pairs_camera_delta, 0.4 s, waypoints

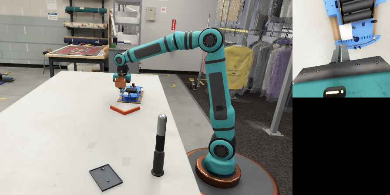R -162 -42 1450, -5 90 43, 100 6 -1, 6. Base. Camera 534, 5 -94 -34

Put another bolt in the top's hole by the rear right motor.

position x=+0 y=+6 z=+2 rotation rx=+0.9 ry=+0.1 rz=-0.1 grip=-6
